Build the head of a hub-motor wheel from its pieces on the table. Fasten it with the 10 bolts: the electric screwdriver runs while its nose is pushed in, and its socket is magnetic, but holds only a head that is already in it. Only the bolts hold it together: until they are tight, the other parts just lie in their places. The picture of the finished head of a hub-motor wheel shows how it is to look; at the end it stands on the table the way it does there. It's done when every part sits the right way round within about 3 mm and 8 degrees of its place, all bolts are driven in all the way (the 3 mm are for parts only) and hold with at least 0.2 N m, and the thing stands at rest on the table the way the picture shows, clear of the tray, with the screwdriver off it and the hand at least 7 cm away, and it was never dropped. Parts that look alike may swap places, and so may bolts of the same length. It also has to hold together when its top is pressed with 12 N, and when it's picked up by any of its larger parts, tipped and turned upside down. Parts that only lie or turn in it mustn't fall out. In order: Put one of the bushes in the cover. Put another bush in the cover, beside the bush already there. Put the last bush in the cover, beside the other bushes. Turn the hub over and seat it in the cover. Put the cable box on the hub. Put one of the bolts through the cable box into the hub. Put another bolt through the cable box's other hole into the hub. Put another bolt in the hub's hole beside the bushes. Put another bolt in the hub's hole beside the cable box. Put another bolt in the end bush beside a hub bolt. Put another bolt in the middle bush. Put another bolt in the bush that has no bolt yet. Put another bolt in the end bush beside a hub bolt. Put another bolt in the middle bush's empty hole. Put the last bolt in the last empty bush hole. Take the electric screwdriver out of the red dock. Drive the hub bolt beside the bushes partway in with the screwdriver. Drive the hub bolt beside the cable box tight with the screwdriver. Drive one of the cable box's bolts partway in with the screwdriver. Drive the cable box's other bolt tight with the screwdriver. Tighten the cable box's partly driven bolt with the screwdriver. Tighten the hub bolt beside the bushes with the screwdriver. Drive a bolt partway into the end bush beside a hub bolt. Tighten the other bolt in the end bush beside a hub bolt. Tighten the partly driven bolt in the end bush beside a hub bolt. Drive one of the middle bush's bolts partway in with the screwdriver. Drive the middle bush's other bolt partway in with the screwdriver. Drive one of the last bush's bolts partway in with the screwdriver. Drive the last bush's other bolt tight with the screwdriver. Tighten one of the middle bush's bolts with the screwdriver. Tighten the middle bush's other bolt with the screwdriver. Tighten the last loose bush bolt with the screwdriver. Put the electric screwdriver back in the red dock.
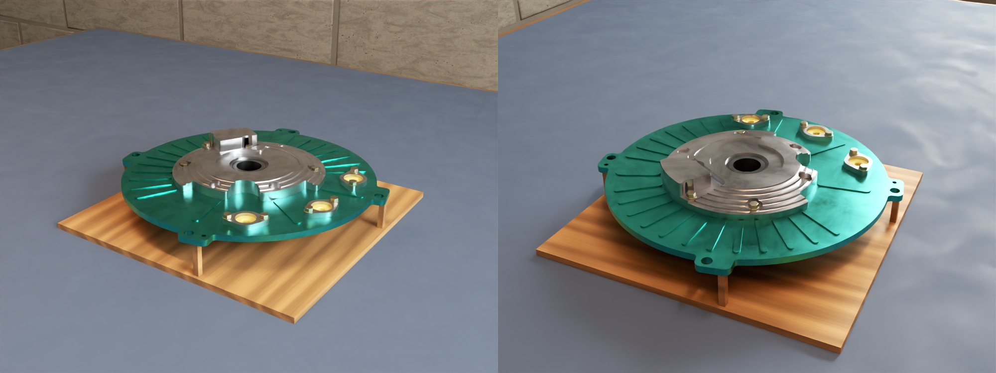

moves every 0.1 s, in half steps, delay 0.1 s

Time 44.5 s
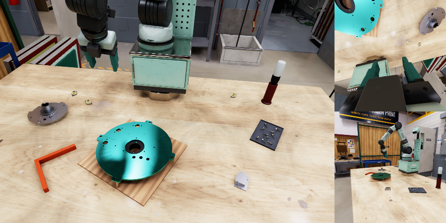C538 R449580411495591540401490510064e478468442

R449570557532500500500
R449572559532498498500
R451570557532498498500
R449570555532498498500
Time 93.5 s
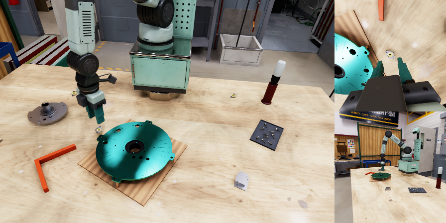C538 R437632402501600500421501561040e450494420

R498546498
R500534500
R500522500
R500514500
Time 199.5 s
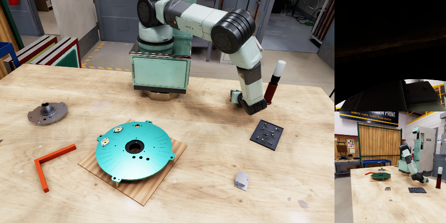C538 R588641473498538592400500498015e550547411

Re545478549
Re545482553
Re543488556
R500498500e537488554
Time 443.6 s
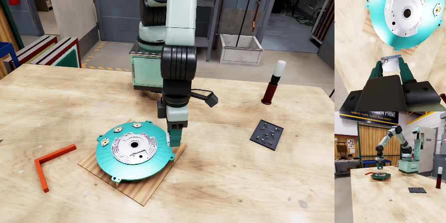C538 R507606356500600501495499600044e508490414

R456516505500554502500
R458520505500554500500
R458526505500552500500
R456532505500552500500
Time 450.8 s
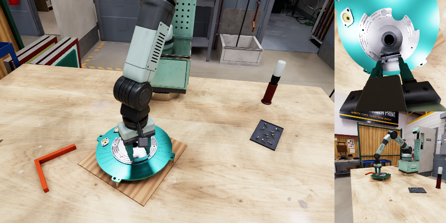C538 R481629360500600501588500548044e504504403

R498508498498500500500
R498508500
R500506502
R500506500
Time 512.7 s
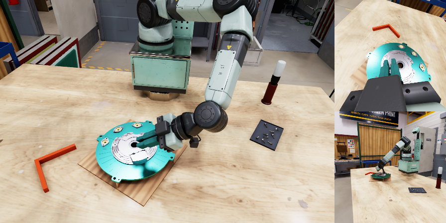C538 R482616360417556510486462592008e548529413

R504496504543472487500
R504498504541472486500
R504500502539470484500
R504502502537470482500
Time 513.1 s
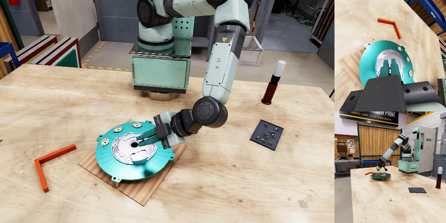C538 R483615361421560512463438570008e542522411

R504502504537470482500
R504502502537468482500
R506502502537464482500
R506502502533464482500
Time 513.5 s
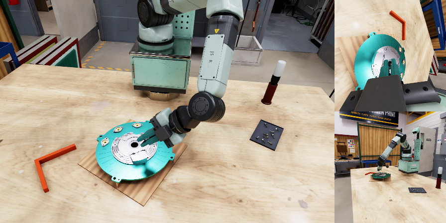C538 R484615361427568512441429539008e535515409

R504502502533464482500
R504504502533464480500
R504504502531462480500
R504502502529462480500
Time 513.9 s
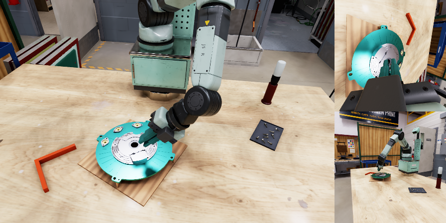C538 R485616362435575511425434502008e527509408

R506502502527460480500
R506502502527460482500
R506502500525458482500
R504500500525456482500
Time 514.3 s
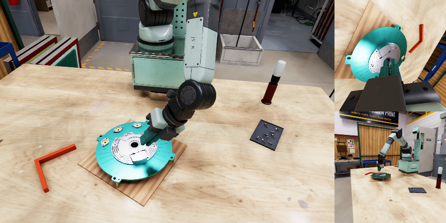C538 R486617362443582509421449466008e519504407

R504502502523454483500
R506502500521454485500
R508502500519454485500
R506502500519454485500
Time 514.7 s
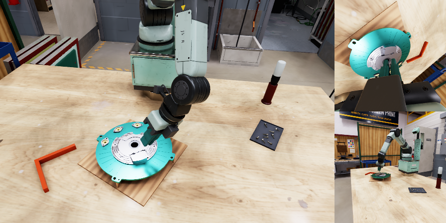C538 R487617362451587506433467434008e510500407

R506502500517454485500
R506504502515452485500
R506506500513452487500
R506510498513452489500
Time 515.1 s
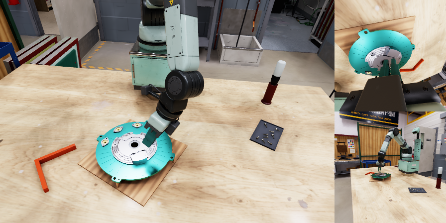C538 R488617362461592502459484410008e502497408

R506514498511452489500
R504518498509452489500
R504520500508454492500
R506520500506458492500
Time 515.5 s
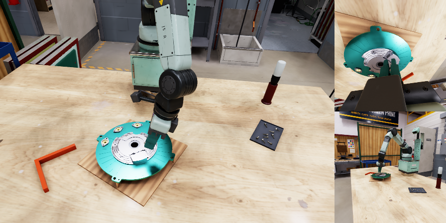C538 R489620361469595497494495400008e496496407

R506520502506462492500
R502518502504468494500
R502516500504474496500
R502518500504480498500
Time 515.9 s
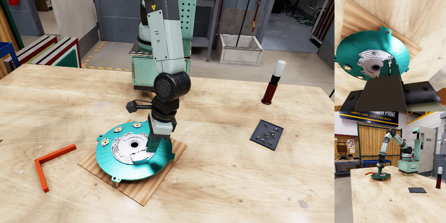C538 R490625362476597493522498403008e491498406

R500518498502488498500
R500516498
R500512498500498500500
hold
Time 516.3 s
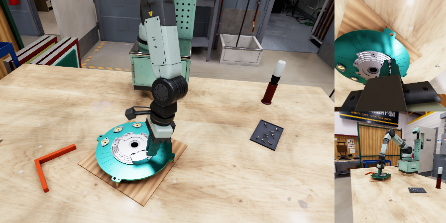C538 R490628361478597492532500405008e490500404

R500500500
hold
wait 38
R500502500
R500504500
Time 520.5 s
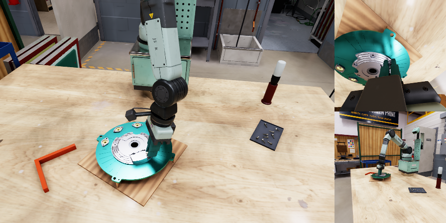C538 R490629361478597492532500405008e490501404

R500504500
R500506500
hold
R502504502
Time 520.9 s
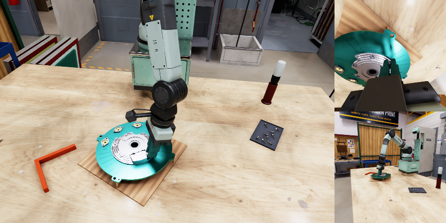C538 R490630361478597492532500405008e490501403

hold
R500502500
R500502500
hold
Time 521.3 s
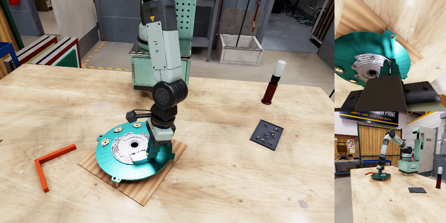C538 R491631361478597492532500405008e491502403

R500502502
hold
R498504500
R500504500
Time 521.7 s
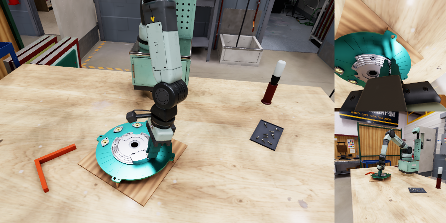C538 R491631362478597492533500405008e491502403

R500504500
R500504500
hold
R500502498
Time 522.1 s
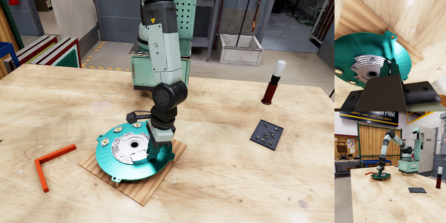C538 R491632362478597492533500405008e491503403

hold
R500502500
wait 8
R500500500500500500514
R500500500500500500504
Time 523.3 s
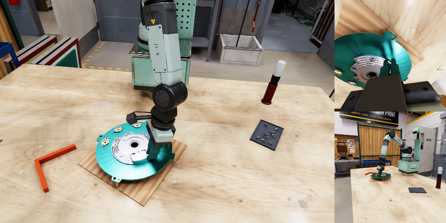C538 R491632361478597492533500405008e491503402

hold
hold
hold
hold
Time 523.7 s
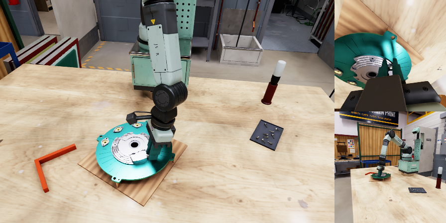C538 R491632362478597492533500405012e491503402

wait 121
R500494500
R500482500
R510470503502496500528
R535458510506484502500
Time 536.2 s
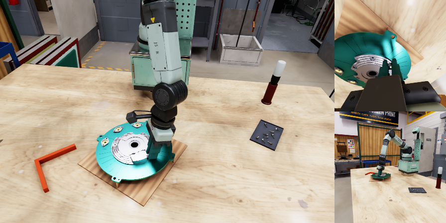C538 R491631362478597492532500405012e491502403

R561456518508470504500
R584460525510460505500
R594472526514454505500
R602484528516452505500
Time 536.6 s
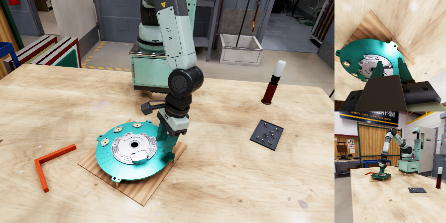C538 R503622365477597493551506414040e494496407

R606494530518450503500
R606500530518452501500
R606502526520452501500
R602500526522452499500
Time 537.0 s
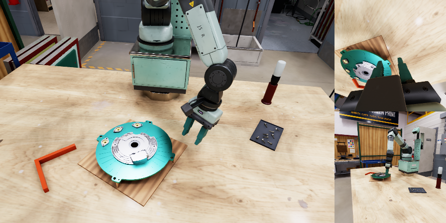C538 R526619371477597497578517440040e502498406

R600498528522454497500
R602500528522454495500
R604500528524456495500
R604498530524458495500
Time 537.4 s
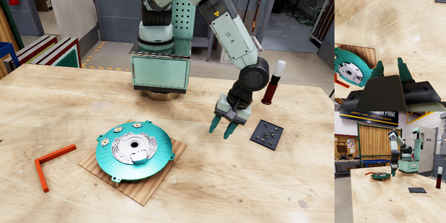C538 R548619376478597505594522475040e509506403

R606500532524458493500
R604504530523458491500
R600512528523462491500
R598524530523464491500
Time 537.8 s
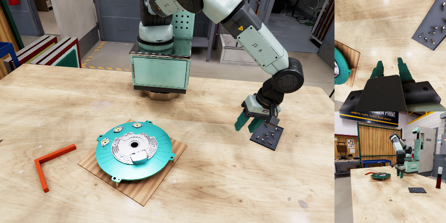C538 R571619383480597516598519509040e520518400

R594532528521466491500
R582536523517472491500
R571540522515476491500
R557538519512482493500
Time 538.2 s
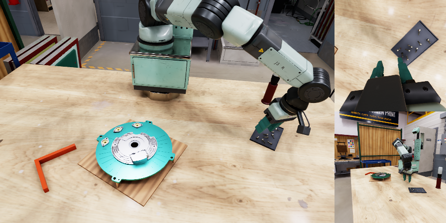C538 R591625388481594527593509536040e535535402

R543536513510486495500
R531532508506490496500
R518528505504494498500
R510522501
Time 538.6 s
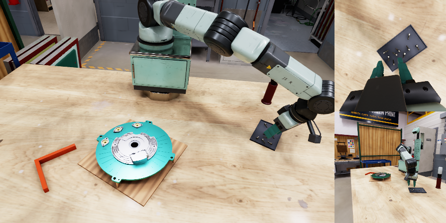C538 R601633391481593533588502547040e544549407

R502516500
hold
hold
hold
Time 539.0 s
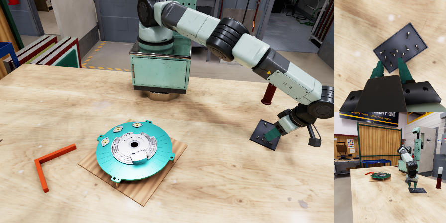C538 R602637392481592533588501548040e547553408

hold
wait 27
R500502500500500500473
R500508498
R500512498
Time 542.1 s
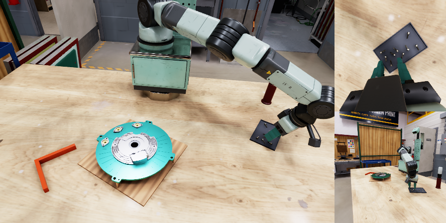C538 R602637392481592533588501548030e546553408

R500512500
R500512500
R500512500
R498510502
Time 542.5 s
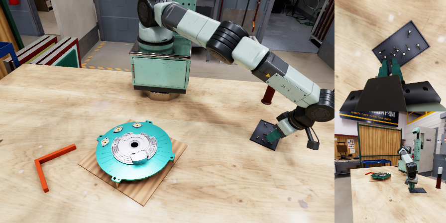C538 R602640391481592533588501548013e547555409

R498510502
R500512500
R502510500
R502508500
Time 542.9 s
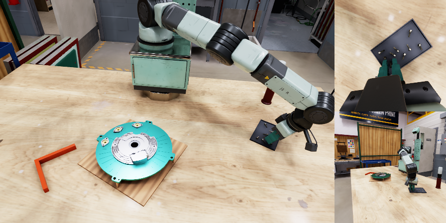C538 R602642392481592533588501548013e547557409

R500508498
R498508500
R500506500
R500504500
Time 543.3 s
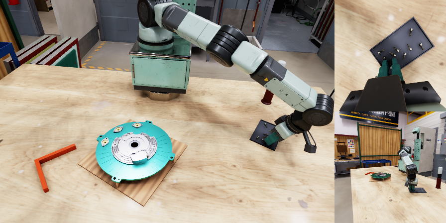C538 R602644392481592533588501548013e548558410

R500504500
R500504500
R500500500
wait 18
R500500500500500500487
hold
hold
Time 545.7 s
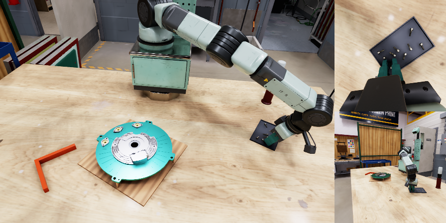C538 R602644392481592533588501548013e548559410

hold
hold
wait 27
R500496500
R500484500
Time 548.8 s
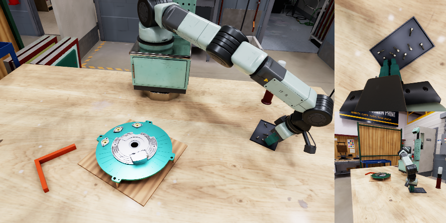C538 R602644392481592533588501548008e548559410

R494468498500502500500
R474452496500514500500
R449442491500526500500
R427440488500536500500
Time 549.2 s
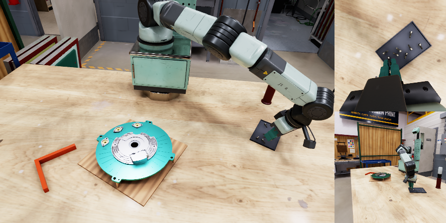C538 R598636391483593534591501542008e543551406

R415438489502542500500
R411440487502542500500
R409442487500544500500
R405450486500546500500
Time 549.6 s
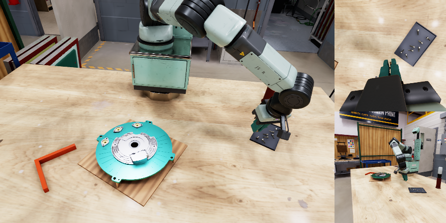C538 R580623389495593537599501512008e522531397

R407462484502546500500
R401474480502550500500
R399486480502550500500
R395494480500552500500
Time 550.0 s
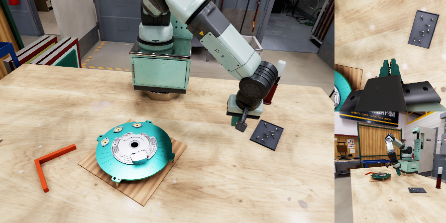C538 R559616385509593537597501476008e498516396

R397498482500550500500
R395500482500550500500
R397500480502550500500
R399502478502550500500
